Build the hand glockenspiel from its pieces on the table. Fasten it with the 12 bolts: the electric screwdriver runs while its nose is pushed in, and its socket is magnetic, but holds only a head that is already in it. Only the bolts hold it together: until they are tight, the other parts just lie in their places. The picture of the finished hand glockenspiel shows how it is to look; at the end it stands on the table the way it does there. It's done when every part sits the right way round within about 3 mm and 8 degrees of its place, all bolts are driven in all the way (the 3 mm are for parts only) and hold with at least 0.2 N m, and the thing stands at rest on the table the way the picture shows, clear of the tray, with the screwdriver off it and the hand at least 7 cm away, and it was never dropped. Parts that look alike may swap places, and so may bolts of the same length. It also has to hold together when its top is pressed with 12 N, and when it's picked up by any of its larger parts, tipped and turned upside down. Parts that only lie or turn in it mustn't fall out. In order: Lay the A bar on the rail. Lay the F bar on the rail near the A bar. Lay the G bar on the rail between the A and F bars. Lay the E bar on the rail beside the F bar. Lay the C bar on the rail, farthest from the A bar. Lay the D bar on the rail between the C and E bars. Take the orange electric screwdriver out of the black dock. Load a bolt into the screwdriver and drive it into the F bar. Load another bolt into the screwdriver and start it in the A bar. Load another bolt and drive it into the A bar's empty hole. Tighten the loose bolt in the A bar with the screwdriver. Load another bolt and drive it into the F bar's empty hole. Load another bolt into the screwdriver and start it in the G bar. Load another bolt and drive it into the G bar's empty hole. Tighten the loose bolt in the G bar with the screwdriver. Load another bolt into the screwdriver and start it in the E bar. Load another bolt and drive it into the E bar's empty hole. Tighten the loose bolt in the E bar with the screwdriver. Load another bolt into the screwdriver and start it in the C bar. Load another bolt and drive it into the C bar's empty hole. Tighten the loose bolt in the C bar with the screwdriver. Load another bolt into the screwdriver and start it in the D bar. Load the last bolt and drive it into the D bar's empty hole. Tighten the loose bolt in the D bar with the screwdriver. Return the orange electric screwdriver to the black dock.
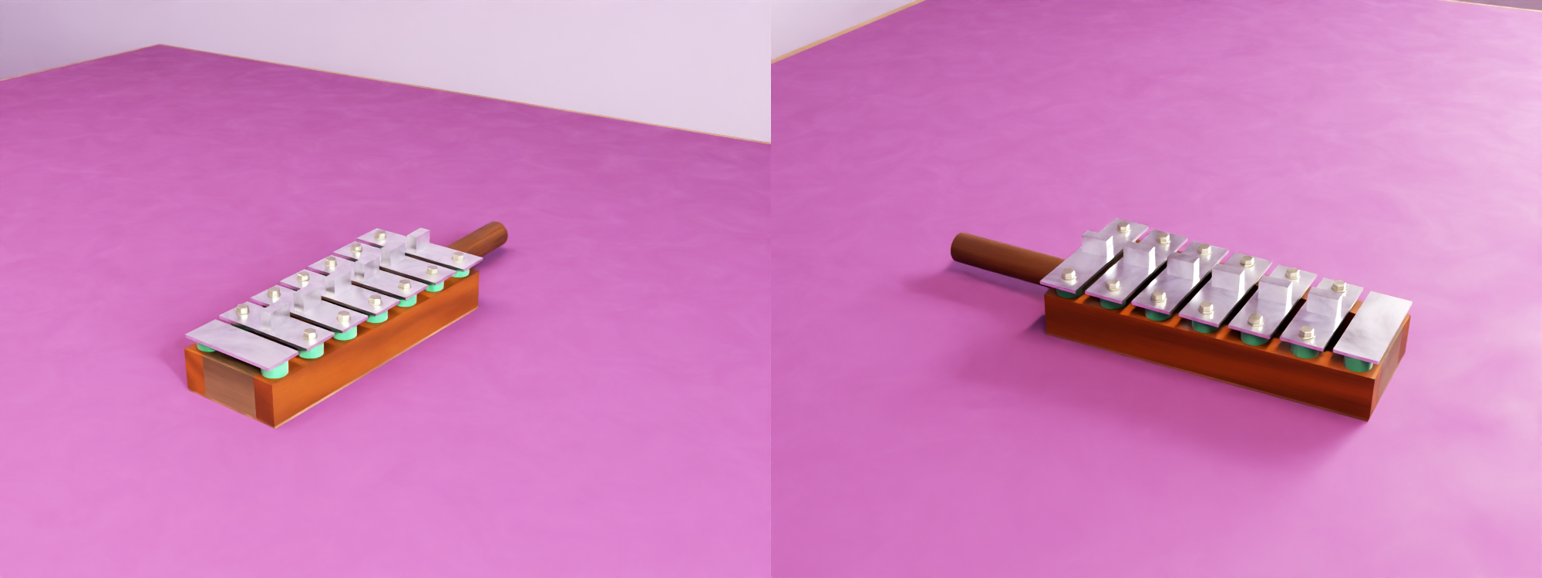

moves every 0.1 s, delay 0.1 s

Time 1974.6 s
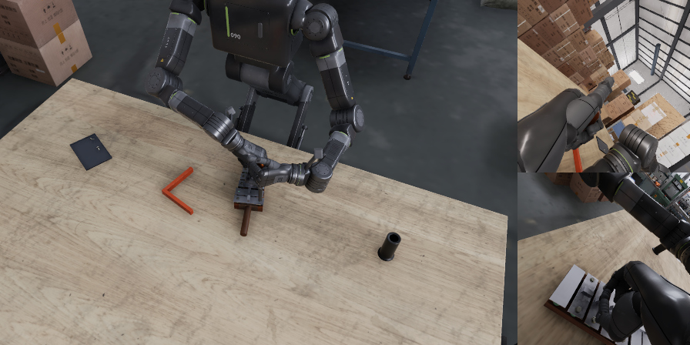C551 R501765469500600500599500488000t517539605i520550606m506544565r490543557l478541552e424724525 L494723447423484561560511579000t569407579i522467569m505471561r488472558l471450573e579744506

hold
L499504500
L499504500
hold
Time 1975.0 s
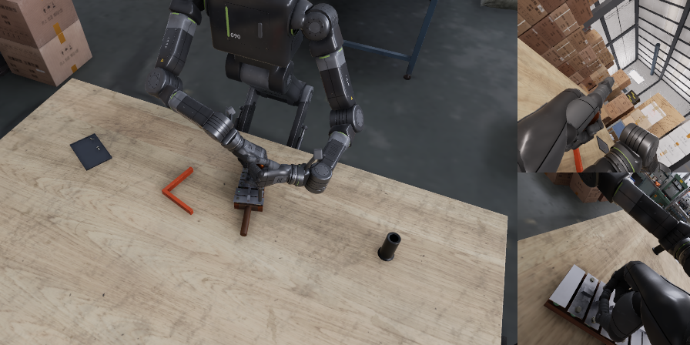C551 R501765469500600500599500488000t517539605i520550606m506544565r490543557l478541552e424724525 L494723447423484561560511579000t569407579i522467569m505471561r488472558l471450573e578744506

L499505500
hold
hold
hold
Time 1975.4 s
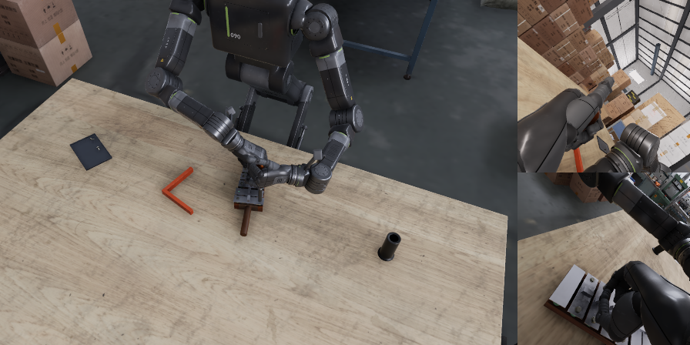C551 R501765469500600500599500488000t517539605i520550606m506544565r490543557l478541552e424724525 L494723447422484561560511579000t569407579i522467569m505471561r488472558l471450573e578744506

hold
L500505500
hold
L499504500
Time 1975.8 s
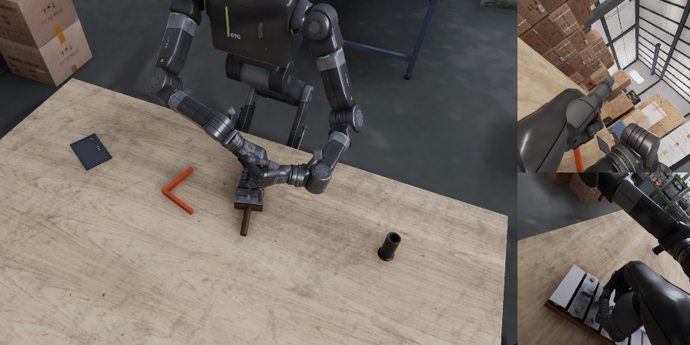C551 R501765469500600500599500488000t517539605i520550606m506544565r490543557l478541552e424724525 L494724447422484561560511579000t569407579i522467569m505471561r488472558l471450573e578744506

hold
hold
hold
hold
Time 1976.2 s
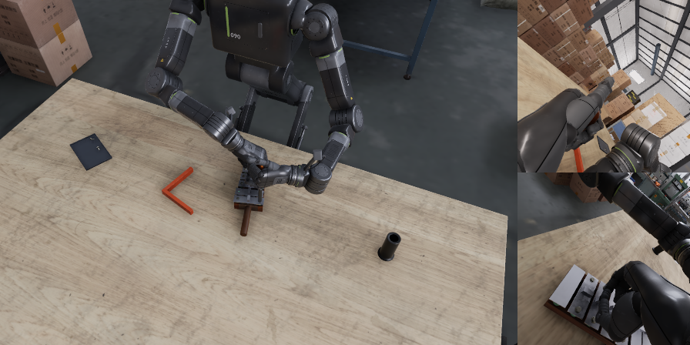C551 R501765469500600500599500488000t517539605i520550606m506544565r490543557l478541552e424724525 L494724447422484561560510579000t569407579i522467570m505471561r488472559l471450573e578744507

hold
hold
hold
hold
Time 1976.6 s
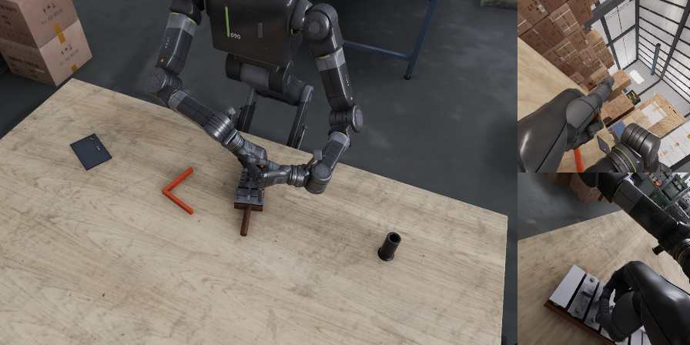C551 R501765469500600500599500488000t517539605i520550606m506544565r490543557l478541552e424724525 L494724447422484561560510579000t569407579i522467570m505471561r488472559l471450573e578744506

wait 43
L499502501
L499499500
L499495500
L500491500
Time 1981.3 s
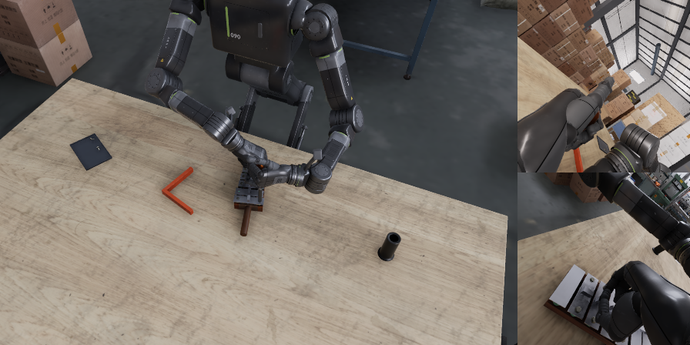C551 R501765469500600500599500488000t517539605i520550606m506544565r490543557l478541552e424724525 L494723447422484561560510579000t569407579i522467569m505471561r488472558l471450573e578743506

L500487500
L499483501
L499488502
L499493501
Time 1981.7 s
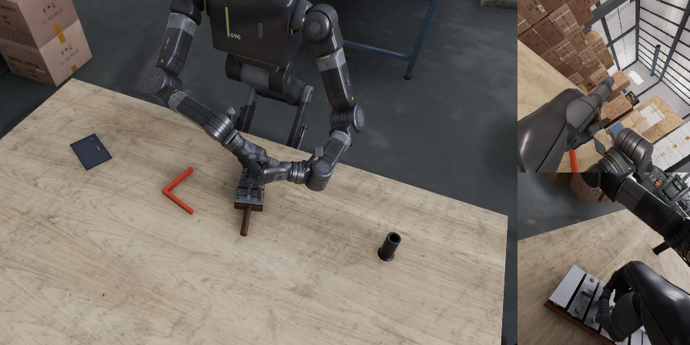C551 R501765469500600500599500488000t517539605i520550606m506544565r490543557l478541552e424724525 L494718447423483561560510579000t569407579i522467569m505471561r488472558l471450573e579743506

hold
hold
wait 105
R498499501
R497496500
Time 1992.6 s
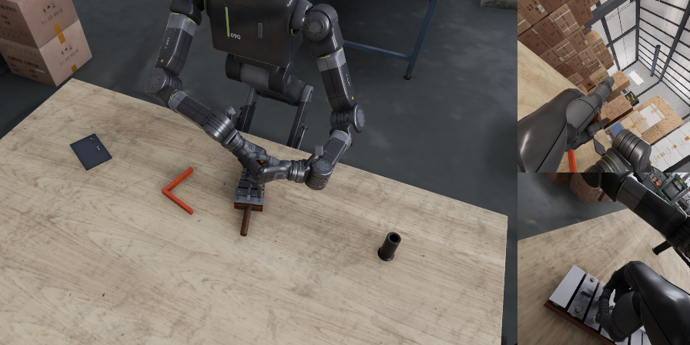C551 R501765469500600500599500488000t517539605i520550606m506544565r490543557l478541552e424724525 L494718446423483561560510579000t569407579i522467569m505471561r488472558l471450573e579743505

R492491501500498501500
R486487504501495501500t501503499
R474487508502491501500t501501500i500501500m500500502r500500502l501500501
R463490512503487501500t500497501i499506501r501498504l500500503
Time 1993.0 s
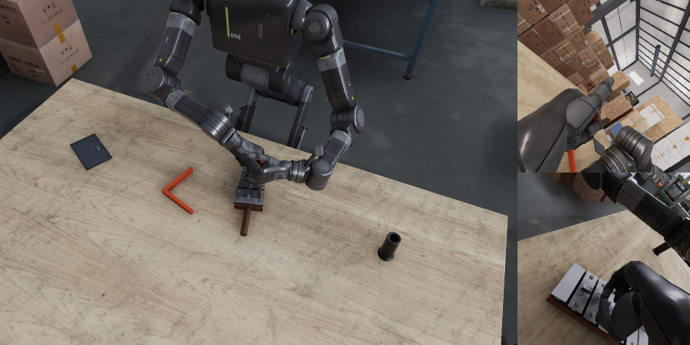C551 R497761470499600501600501492000t517539606i520550607m506544565r490543557l478541552e421721525 L494718446423483561560510579000t569407579i522467569m505471561r488472558l471450573e579743505

R453494514503483502500t500495501i499509501m500499507r500498507l500499504
R448498516504481502500m500500504r500499503l500499503
R444499517504480502500m500500503r500500502
R443499518504481502500m500500502r500500502l500500502
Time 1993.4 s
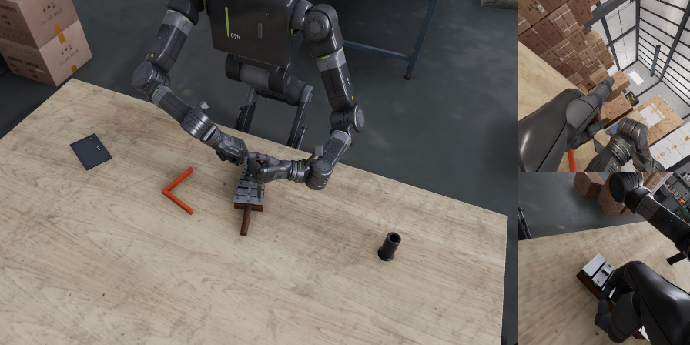C551 R478760475496600505599503516001t517535606i519559608m506544570r490541563l478540556e411719528 L494718446423483561560510579000t569407579i522467569m505471561r488472558l471450573e579743505

R443498517504481503500m500500502e476487507 L500498502
R445498516505481503500m500500502r500500502
R445498516505480503500m500500502r500500502
R444499517504480503500l500499501e481486507
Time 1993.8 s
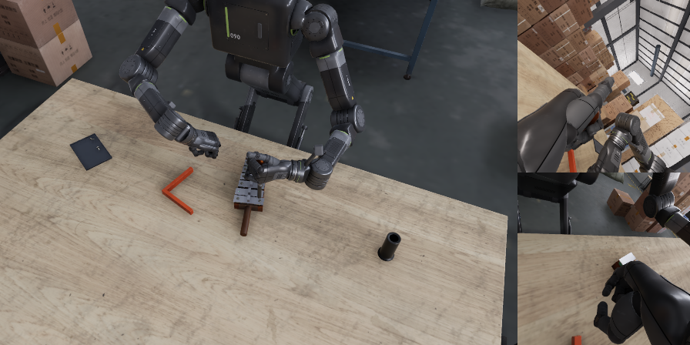C551 R455759482491599508591505542002t517534607i519559608m506544572r490541565l478540558e402714532 L494717447423483561560510579000t569407579i522467569m505471561r488472558l471450573e579743505

R445499518504480503500l501499502e477477506
R446500518504481503500m500500501e476470504
R444502516504481503500e478469503
R443504515504481503500e482471503 Le503498498
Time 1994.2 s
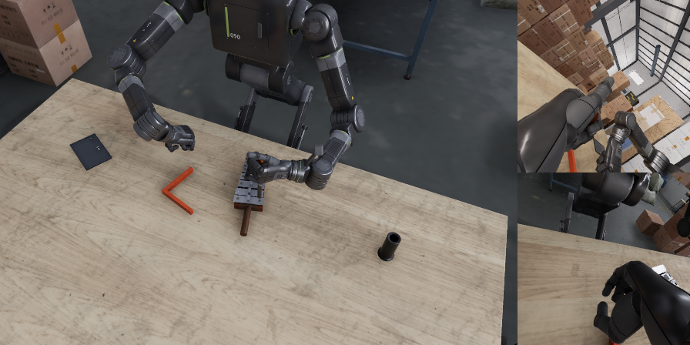C551 R432759489484598510576505565002t517534607i519559608m506544574r490540566l479539560e392703534 L494718447423483561560510579000t569407579i522467569m505471561r488472558l471450573e579743505

R445504516505481503500e485471503
R447503517504481502500e487474505
R447502517504481502500e488477506
R444502518504481503500e488477506
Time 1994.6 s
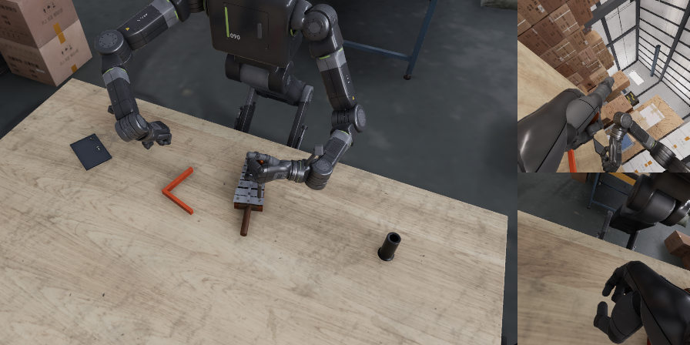C551 R407761496478597510552503585002t517534607i519559608m506544574r490540567l479539560e386693537 L494717447423483561560510579000t569407579i522467569m505471561r488472558l471450573e580742505

R445503519504481503500e489481508
R444503519504480503500
R444504519504480502500
R445506518503481502500e489495513
